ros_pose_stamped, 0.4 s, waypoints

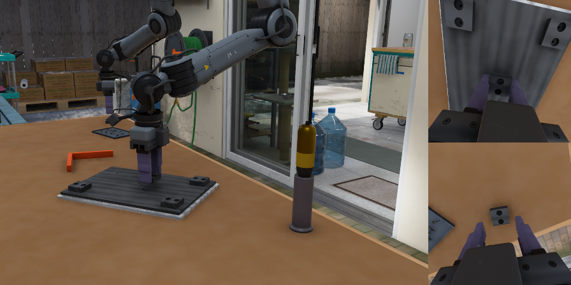R 19 -591 56, 0 1 -100, -46 -89 -1, 56. L 341 189 49, -1 0 -100, 90 45 0, 38. Base. Camera 905 1049 400, -64 -72 -26, -75 66 1
right_pose: {position: {x: 0.0187, y: -0.5909, z: 0.0558}, orientation: {x: -0.971, y: 0.239, z: 0.002, w: 0.005}}
right_gripper: {position: 0.0557}
left_pose: {position: {x: 0.3408, y: 0.1890, z: 0.0493}, orientation: {x: -0.526, y: -0.850, z: 0.001, w: 0.002}}
left_gripper: {position: 0.0376}
base: {forward: 0.0000, left: 0.0000, turn_left: 0.000}

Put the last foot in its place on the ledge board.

right_pose: {position: {x: 0.0189, y: -0.5909, z: 0.0517}, orientation: {x: -0.971, y: 0.239, z: 0.002, w: 0.003}}
left_pose: {position: {x: 0.3414, y: 0.1868, z: 0.0482}, orientation: {x: -0.527, y: -0.850, z: 0.001, w: 0.002}}
left_gripper: {position: 0.0000}
base: {forward: 0.0000, left: 0.0001, turn_left: 0.000}
